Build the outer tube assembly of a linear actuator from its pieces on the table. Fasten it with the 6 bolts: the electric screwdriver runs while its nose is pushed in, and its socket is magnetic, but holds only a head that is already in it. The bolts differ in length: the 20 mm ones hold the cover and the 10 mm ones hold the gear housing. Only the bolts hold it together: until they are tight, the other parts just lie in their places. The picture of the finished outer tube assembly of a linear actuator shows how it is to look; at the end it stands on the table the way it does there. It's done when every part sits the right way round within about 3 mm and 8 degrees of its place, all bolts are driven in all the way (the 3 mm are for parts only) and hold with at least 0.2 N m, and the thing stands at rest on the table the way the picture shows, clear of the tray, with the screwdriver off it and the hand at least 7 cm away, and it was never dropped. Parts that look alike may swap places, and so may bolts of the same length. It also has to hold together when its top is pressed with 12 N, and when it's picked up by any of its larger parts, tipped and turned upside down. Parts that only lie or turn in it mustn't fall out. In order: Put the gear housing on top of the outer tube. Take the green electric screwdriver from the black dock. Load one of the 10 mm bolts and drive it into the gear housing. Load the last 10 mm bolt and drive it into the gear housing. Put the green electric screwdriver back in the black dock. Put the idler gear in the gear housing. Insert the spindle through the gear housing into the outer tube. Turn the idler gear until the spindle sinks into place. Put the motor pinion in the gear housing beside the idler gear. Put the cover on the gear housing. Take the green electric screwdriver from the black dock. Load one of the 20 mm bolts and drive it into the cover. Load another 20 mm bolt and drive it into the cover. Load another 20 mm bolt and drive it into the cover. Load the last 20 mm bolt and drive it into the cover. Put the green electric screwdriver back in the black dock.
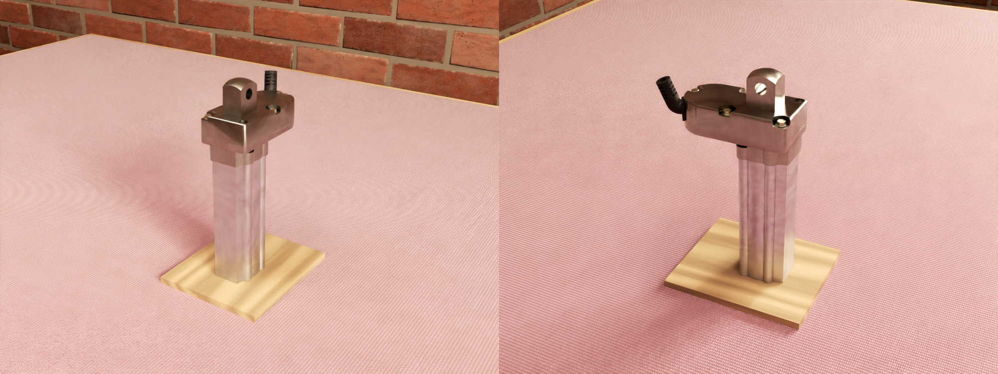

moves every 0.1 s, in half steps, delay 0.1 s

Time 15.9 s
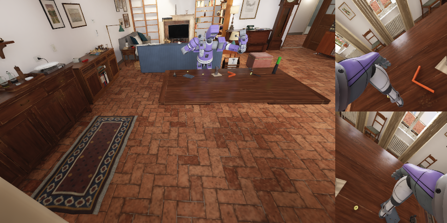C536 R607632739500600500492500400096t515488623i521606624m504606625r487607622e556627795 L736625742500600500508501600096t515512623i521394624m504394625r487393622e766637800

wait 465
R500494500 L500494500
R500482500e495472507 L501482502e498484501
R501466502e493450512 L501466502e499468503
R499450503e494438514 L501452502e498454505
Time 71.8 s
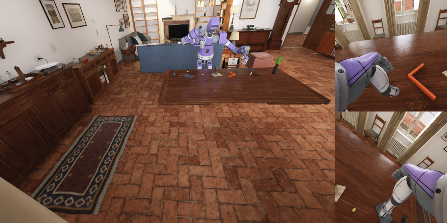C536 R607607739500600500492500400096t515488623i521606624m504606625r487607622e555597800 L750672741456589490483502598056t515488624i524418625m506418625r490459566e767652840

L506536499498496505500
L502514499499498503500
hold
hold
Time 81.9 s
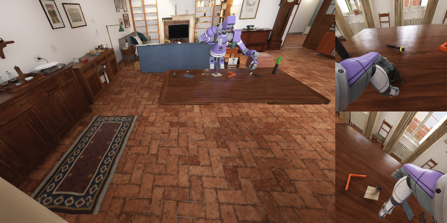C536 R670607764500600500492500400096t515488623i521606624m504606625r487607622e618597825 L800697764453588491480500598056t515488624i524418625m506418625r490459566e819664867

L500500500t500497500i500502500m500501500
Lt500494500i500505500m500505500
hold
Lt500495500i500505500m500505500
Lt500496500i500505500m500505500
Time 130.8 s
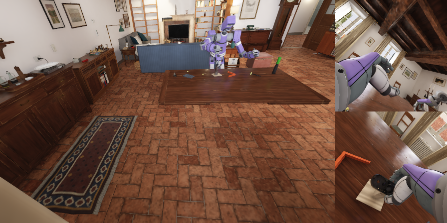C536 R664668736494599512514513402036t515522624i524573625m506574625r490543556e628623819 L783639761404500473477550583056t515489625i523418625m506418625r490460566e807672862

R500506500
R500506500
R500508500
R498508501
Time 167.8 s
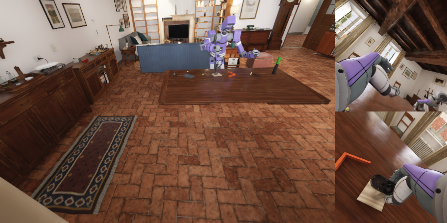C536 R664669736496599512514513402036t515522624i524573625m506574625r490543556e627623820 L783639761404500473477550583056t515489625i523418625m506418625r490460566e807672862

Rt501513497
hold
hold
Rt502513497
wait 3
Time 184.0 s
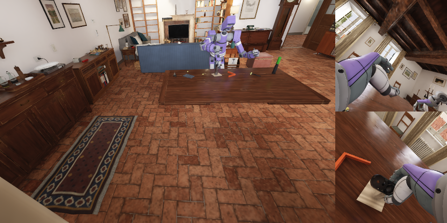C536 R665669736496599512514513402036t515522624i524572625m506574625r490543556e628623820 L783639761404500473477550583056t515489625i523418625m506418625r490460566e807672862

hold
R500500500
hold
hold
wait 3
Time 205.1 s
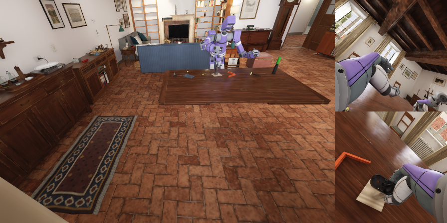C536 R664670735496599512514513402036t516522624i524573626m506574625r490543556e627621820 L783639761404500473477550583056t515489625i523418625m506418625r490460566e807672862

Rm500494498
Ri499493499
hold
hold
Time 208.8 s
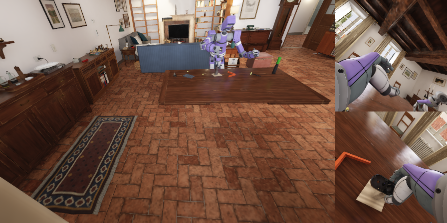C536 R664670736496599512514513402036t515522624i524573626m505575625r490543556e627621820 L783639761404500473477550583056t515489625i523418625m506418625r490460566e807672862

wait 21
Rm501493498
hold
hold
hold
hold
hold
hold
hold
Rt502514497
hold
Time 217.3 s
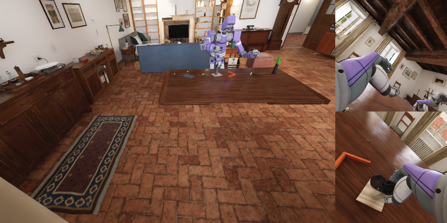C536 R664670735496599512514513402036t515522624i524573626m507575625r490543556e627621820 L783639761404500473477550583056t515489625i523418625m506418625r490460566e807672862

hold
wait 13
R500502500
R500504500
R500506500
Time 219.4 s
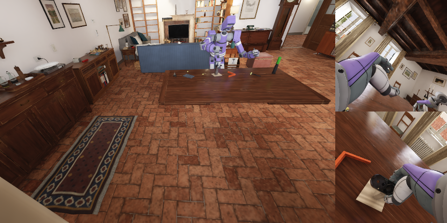C536 R664671735496599512514513402034t516524624i524572626m507573625r490543556e627622820 L783639761404500473477550583056t515489625i523418625m506418625r490460566e807672862

R500504500t501514497i499492498m499493499
hold
Ri499492499m499494499
Ri499492499
hold
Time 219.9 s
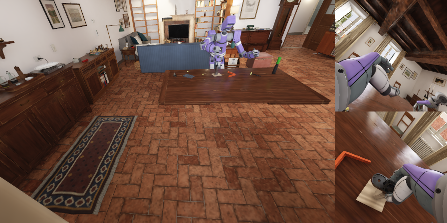C536 R664671735496599512514513402028t516527624i524570625m506571625r490543556e627622820 L783639761404500473477550583056t515489625i523418625m506418625r490460566e807672862

hold
hold
hold
hold
hold
hold
hold
hold
hold
Rt500511497
hold
hold
Rm501494499
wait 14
Rm499494498
hold
hold
hold
hold
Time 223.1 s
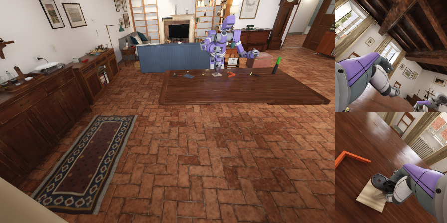C536 R664671735496599512514513402028t516527624i524569626m506571625r490543556e627622820 L783639761404500473477550583056t515489625i523418625m506418625r490460566e807672862

Rt500510498
hold
hold
Ri499493498
Rt500511497
hold
hold
hold
hold
hold
hold
hold
hold
hold
hold
hold
hold
hold
hold
Rm501495498
hold
hold
hold
hold
hold
hold
hold
hold
hold
hold
hold
hold
Rm499495499
hold
hold
hold
hold
hold
hold
hold
hold
hold
hold
hold
hold
hold
hold
hold
hold
hold
hold
hold
hold
hold
hold
hold
hold
hold
Rm500494498
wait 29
Rt499510498
hold
hold
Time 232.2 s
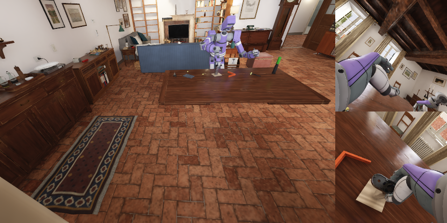C536 R664671735496599512514513402028t515527624i524569625m506570625r490543556e627622820 L783639761404500473477550583056t515489625i523418625m506418625r490460566e807672862

Rm500495499
Rt501511498
hold
Rt501511497
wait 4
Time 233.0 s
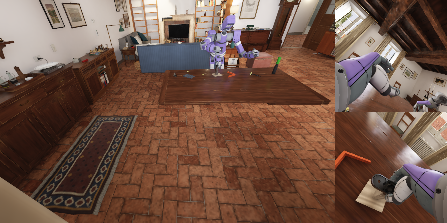C536 R664671735496599512514513402028t515526624i524568625m506571625r490543556e627622820 L783639761404500473477550583056t515489625i523418625m506418625r490460566e807672862

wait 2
R500500500498500501500
R501500502496500500500
R499502503495500498500
R499502503495500498500
R499502503493500499500
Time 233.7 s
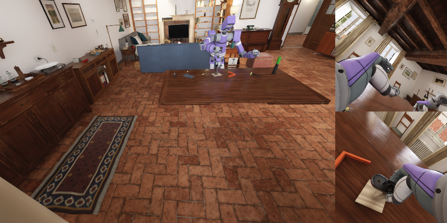C536 R664671736496599510514510402028t515526624i524568625m506571625r490543556e626623821 L783639761404500473477550583056t515489625i523418625m506418625r490460566e807672862

R501500502493500499500
R499500503495500498500
R498502501495500498500t501511498
R498502501493500499500
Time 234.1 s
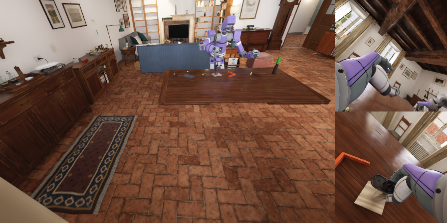C536 R664672736497600505514505401028t515526624i524568625m506571625r490543556e624624822 L783639761404500473477550583056t515489625i523418625m506418625r490460566e807672862

R499500503494500501500
R499500503495500498500
R501502502495500498500
R501502502493500499500
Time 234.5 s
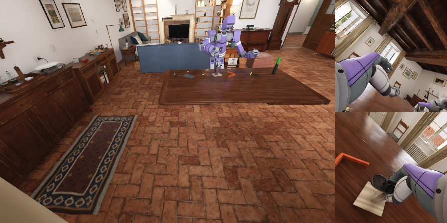C536 R664672736498600500514501401028t515526624i524568625m506570625r490543556e622624824 L783639761404500473477550583056t515489625i523418625m506418625r490460566e807672862

R499500503493500499500
R499500503
R500502500t502511497
hold
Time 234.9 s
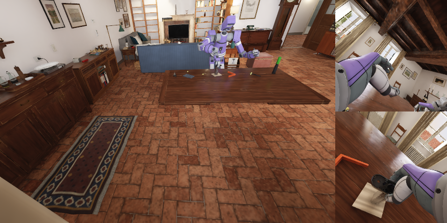C536 R664672736498600496514496401028t515526624i524568625m506570625r490543556e621625826 L783639761404500473477550583056t515489625i523418625m506418625r490460566e807672862

R500502500
hold
hold
hold
hold
hold
hold
hold
hold
hold
hold
Rt501511498
Rm500494498
hold
hold
Rt501511497
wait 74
Rt500511497
hold
hold
hold
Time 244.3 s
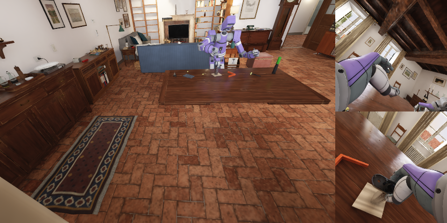C536 R664672736498600496514496401028t515526624i524568625m506570625r490543556e621625826 L783639761404500473477550583056t515489625i523418625m506418625r490460566e807672862

R498500501
hold
hold
Rt501511497
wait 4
Rt501511498
hold
hold
Rt501507498i499496499m500497499
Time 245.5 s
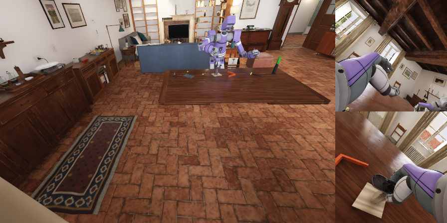C536 R664672736498600496514496401028t515526624i524568625m506570625r490543556e621625826 L783639761404500473477550583056t515489625i523418625m506418625r490460566e807672862

Rt500501500i500499500m500499500
Rt500499500i500501500m500501500
Rt500499500i500502500m500501500
Rt500498500i500502500m500502500
Rt500497500i500502500m500503500
Rt500492500i500507500m500508500r500499503
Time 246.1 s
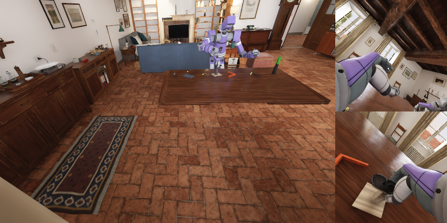C536 R664672736498600496514496401032t515524624i524571625m506572625r490543556e621625826 L783639761404500473477550583056t515489625i523418625m506418625r490460566e807672862

Rt500486500i500513500m500512500r500498506
Rt500484500i500515500m500514500r500497507
Rm500509500r500499506
Rr500500504
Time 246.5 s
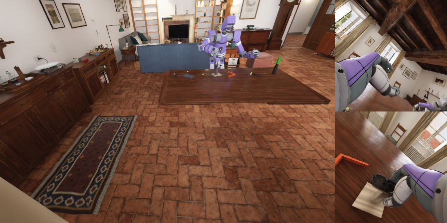C536 R664672736498600496514496401057t515512624i524583625m506584625r490541561e621625826 L783639761404500473477550583056t515489625i523418625m506418625r490460566e807672862

Rr500500503
hold
hold
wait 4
R500496500
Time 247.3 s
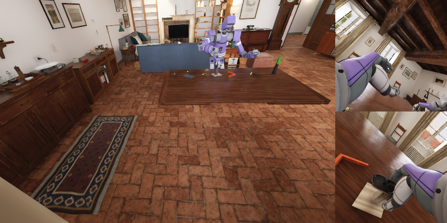C536 R664672736498600496514496401068t515505624i524588625m506588625r490540566e621625826 L783639761404500473477550583056t515489625i523418625m506418625r490460566e807672862

R500484500
R498466501
R498448501
R501436502
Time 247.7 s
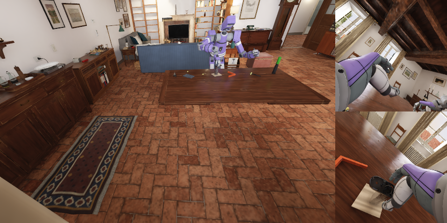C536 R664667736498600496514496401068t515505624i524588625m506588625r490540566e620624826 L783639761404500473477550583056t515489625i523418625m506418625r490460566e807672862

R501432502
R500436500
R500448500
R502468499500500500500
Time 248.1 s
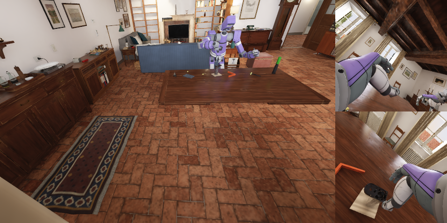C536 R664654737498600496514496401068t515505624i524588625m506588625r490540566e619618825 L783639761404500473477550583056t515489625i523418625m506418625r490460566e807672862

hold
R500496500
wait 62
Lt500501500i500497501m500499500
Lt500508501i500490502m500494501r500502510
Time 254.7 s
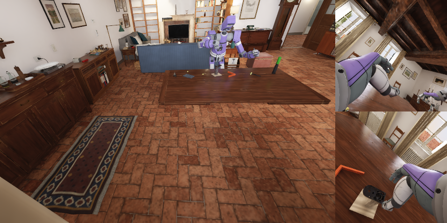C536 R664651736498600496514496401068t515505624i524588625m506588625r490540566e620616824 L783639761404500473477550583056t515489625i523418625m506418625r490460566e807672862

Lt500516500i498486501m499486501r499493535
Lt500520499i498482498m498480500r497467552
Lt500516498m498482499r498440544
Li499491498r499446521
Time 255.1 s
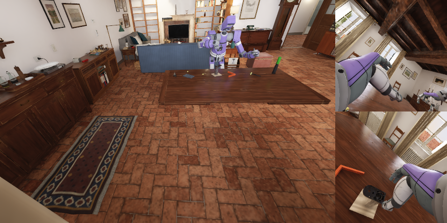C536 R664651736498600496514496401068t515505624i524588625m506588625r490540566e620616824 L783639761404500473477550583091t515507624i522400626m505401626r489443612e807672862

Lr499464503
Lr500484498
hold
hold
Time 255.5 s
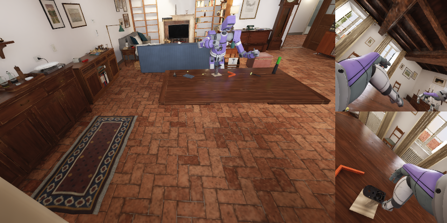C536 R664651736498600496514496401068t515505624i524588625m506588625r490540566e620616824 L783639761404500473477550583096t515512623i521394624m504394625r488395622e807672862

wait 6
Lt500492502i500503501m500503500r500503500
L502500499496500496500t500490502i500508502m500509500r500508500
L504502500490500489500t500491501i500511501m500512500r500511500
L506504499483498484500t500495500i500506500m500505500r500504500
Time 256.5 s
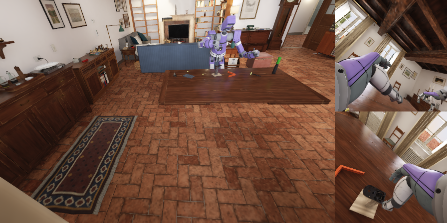C536 R664651736498600496514496401068t515505624i524588625m506588625r490540566e620616824 L784639761404502473478552582090t515505625i521400626m504399625r488399622e807672862

L508504498479498479500t500497500i500502500m500504500r500504500
L511506499477500476500t500497500
L511506499475500472500t500490501i500505501m500504500
L511506499473498473500t500483501i500510501m500505500
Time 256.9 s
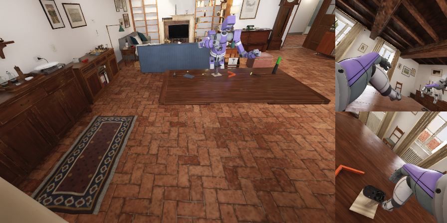C536 R664651736498600496514496401068t515505624i524588625m506588625r490540566e620616824 L785641760405511471485565575081t515501625i521404626m504405625r488404622e807671858

L511506499473498473500t500484501m500505500
L509506500473498473500t500508499i500497499m500498500
L509506500473498473500
L509506500475498472500
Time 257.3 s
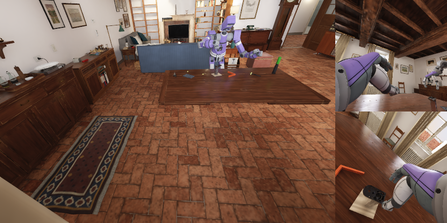C536 R664651736498600496514496401068t515505624i524588625m506588625r490540566e620616824 L788643760410526466501581558068t515491625i521410626m504408626r488405622e807670855

L511506499476500474500
L511506499474500475500
L509506500473498473500
L509506500473498473500
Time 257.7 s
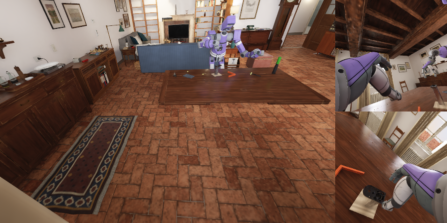C536 R664651736498600496514496401068t515505624i524588625m506588625r490540566e620616824 L790644760415535460516588544080t515500624i521406626m504405625r488405622e808668852

L509506500475498472500
L509508500476498474500
L507508501474500475500
L509508500473500473500
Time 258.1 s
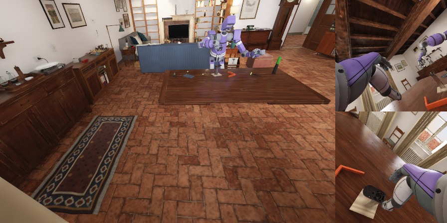C536 R664651736498600496514496401068t515505624i524588625m506588625r490540566e620616824 L792647760425544450536590525080t515500624i521406626m504405625r488405622e809667850

L509506500473498473500
L510508502475498472500
L508508503475498472500
L509508500474498475500
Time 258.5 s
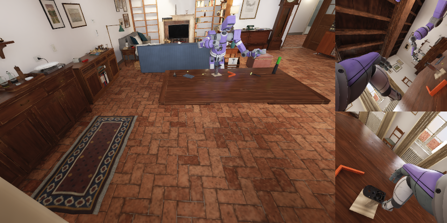C536 R664651736498600496514496401068t515505624i524588625m506588625r490540566e620616824 L795648760435548441554584509080t515500624i521406626m504405625r488405622e810666849

L509510500473500473500
L509510500475500472500
L509508500475498472500
L507510501474498475500
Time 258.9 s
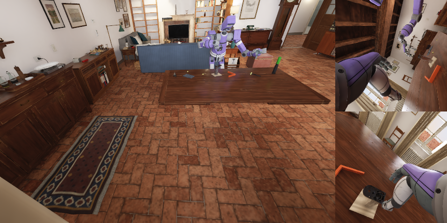C536 R664651736498600496514496401068t515505624i524588625m506588625r490540566e620616824 L797650759445548431570571494080t515500624i521406626m504405625r488405622e811665849

L507510501474498475500
L509510500473498473500
L509510500475498472500
L509510500476498474500
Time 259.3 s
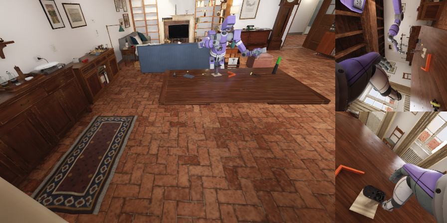C536 R664651736498600496514496401068t515505624i524588625m506588625r490540566e620616824 L799652759456543422582554483080t515500624i521406626m504405625r488405622e811666851

L510512502473498473500
L510510502473500473500
L509510500473500473500
L509510500476498474500
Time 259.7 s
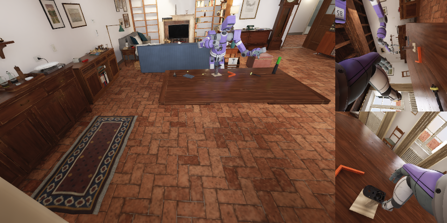C536 R664651736498600496514496401068t515505624i524588625m506588625r490540566e620616824 L802654759464536414591532476080t515500624i521406626m504405625r488405622e812666853

L509512500475498472500
L509510500473498473500
L509510500474498475500
L509512500474498475500
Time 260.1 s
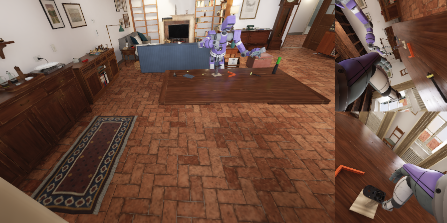C536 R664651736498600496514496401068t515505624i524588625m506588625r490540566e620616824 L804656759472525407596508473080t515500624i521406626m504405625r488405622e811667855

L509510500478500478500
L508508498482500482500
L506506499488498486500
L502504499494498492500
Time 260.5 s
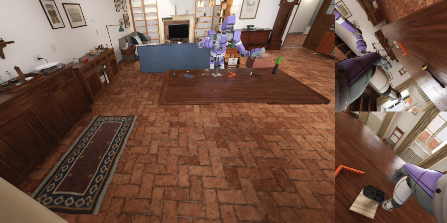C536 R664651736498600496514496401068t515505624i524588625m506588625r490540566e620616824 L806658758475515404596489474080t515500624i521406626m504405625r488405622e810669857

hold
L500500500
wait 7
B501503500
B502508500
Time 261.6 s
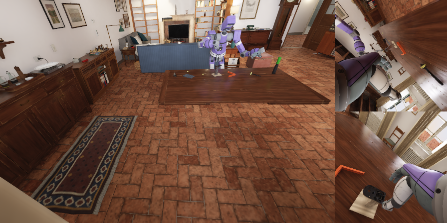C536 R664651736498600496514496401068t515505624i524588625m506588625r490540566e620616824 L806658758476514404596486474080t515500624i521406626m504405625r488405622e810669858

B503513500
B504518500
B504522500
B505525500
